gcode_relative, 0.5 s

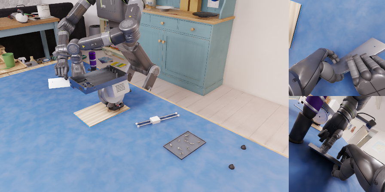R 499 128 27, 25 40 -88, 46 76 47, 10, tips 17 29 106, 18 63 108, 6 43 74, -10 40 66, -21 39 60. L 452 171 31, -33 -57 -75, -39 -64 66, 43, tips 15 -13 125, 24 -71 125, 6 -71 124, -10 -43 56, -22 -42 51. Base. Camera 1047 1339 621, -61 -62 -49, -71 70 0

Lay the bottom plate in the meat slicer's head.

T1 G91 G1 X0.0 Y0.0 Z0.0 A0.0 B0.0 C0.0 S0.0
T1 M100 (thumb) 0.0 5.4 0.1
T1 M100 (index) 1.3 -7.4 0.3
T2 G91 G1 X0.0 Y0.0 Z0.0 A0.0 B0.0 C0.0 S28.0
